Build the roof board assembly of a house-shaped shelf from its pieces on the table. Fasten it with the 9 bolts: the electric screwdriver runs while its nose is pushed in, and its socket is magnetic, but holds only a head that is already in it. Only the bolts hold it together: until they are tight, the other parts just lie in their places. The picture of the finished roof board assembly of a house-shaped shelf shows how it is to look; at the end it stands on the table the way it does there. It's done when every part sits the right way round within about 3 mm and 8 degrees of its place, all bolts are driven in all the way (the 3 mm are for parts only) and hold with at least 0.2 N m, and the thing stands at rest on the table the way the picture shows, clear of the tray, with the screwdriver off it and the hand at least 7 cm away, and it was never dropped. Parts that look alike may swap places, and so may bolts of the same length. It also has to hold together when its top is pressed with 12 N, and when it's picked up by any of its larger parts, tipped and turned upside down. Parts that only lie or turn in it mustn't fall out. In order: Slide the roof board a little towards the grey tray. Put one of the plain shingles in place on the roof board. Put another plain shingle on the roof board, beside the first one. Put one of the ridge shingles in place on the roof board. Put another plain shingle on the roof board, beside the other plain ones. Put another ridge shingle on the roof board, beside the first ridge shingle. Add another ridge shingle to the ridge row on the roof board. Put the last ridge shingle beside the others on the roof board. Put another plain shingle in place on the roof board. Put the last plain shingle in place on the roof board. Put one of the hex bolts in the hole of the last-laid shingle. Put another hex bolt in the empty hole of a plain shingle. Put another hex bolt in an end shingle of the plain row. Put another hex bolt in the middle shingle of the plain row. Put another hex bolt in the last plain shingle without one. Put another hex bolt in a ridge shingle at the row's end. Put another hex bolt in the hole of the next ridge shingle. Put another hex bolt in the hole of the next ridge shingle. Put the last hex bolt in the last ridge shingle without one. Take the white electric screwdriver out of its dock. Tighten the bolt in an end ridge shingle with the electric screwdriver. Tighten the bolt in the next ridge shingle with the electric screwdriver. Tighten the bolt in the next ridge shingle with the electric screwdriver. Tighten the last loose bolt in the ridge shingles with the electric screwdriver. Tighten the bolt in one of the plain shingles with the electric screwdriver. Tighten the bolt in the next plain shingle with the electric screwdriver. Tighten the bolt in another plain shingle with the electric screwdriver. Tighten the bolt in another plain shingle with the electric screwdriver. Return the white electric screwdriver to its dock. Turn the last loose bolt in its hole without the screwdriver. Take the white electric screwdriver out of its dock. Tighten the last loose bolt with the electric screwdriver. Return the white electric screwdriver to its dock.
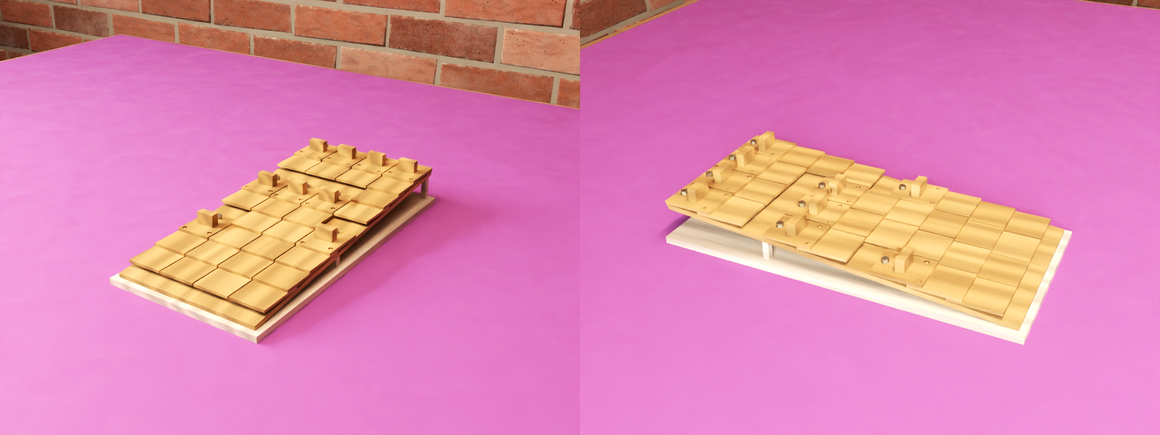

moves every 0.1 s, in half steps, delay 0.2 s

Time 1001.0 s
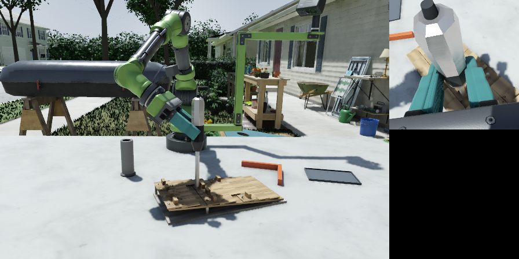C514 R504546427578560484480500402030e485472498

R506504505495500506500
R514506509492500509500
R517506511491500514500
R521506512489500514500
R518506512489502514500
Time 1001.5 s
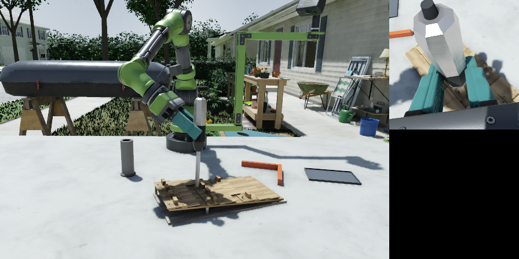C514 R505546428576563482479496402030e487471501

R517506511490502512500
R514506509491500511500
R511504506495500506500
R504502501496500502500
hold
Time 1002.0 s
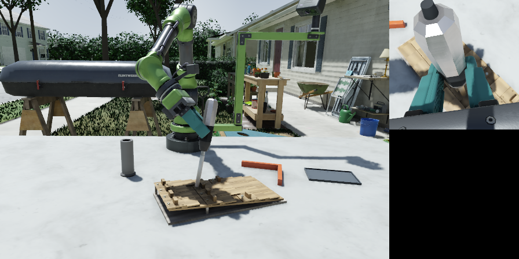C514 R510547431567570475480485403030e491466509

hold
hold
hold
hold
hold
